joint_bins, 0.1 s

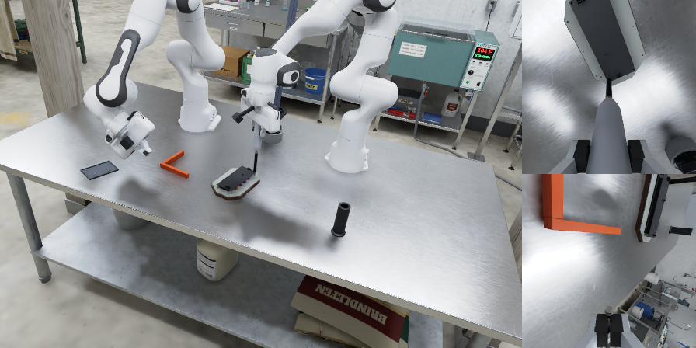R joints 11 20 -20 135 69 65 -65, 519 -309 104, 0 78 -63, -4 63 78, 2. L joints 4 -14 45 151 15 40 1, 344 53 206, 1 0 -100, -57 -82 0, 32. Camera 1554 472 842, -80 -26 -54, -36 93 8

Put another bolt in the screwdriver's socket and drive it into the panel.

127 130 130 128 133 134 148 0 128 128 128 128 128 128 128 0
